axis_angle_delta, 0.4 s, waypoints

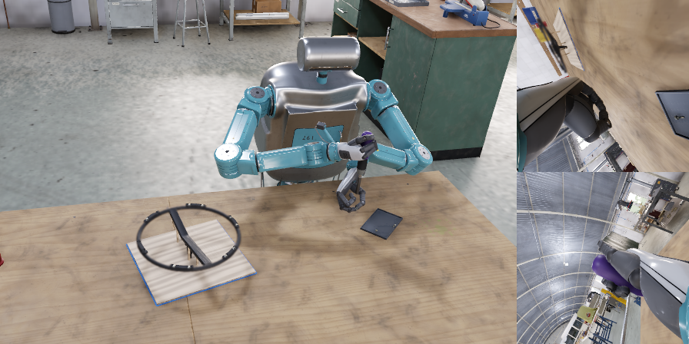R 563 38 353, 2 91 41, 100 -3 4, 0, tips 67 95 78, 21 30 76, 5 28 63. L 579 -8 99, 85 20 -49, -7 96 27, 0, tips 18 -41 105, 19 -54 107, 6 -45 63. Base. Camera 1848 -733 1093, -82 25 -52, 26 97 5

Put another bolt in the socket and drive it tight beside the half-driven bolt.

right position: 0.0 0.0 0.1; rotation: -0.98 -0.20 -0.07 0.3; thumb: -0.3 0.0 0.2; index: 0.1 0.0 -1.0; middle: 0.1 0.5 -0.6
left position: -0.1 -2.1 1.6; rotation: 0.03 -0.88 0.48 18.1; gripper: 0.0; thumb: 0.0 -0.3 -0.2; index: 0.0 0.3 -0.2; middle: 0.0 0.0 0.0
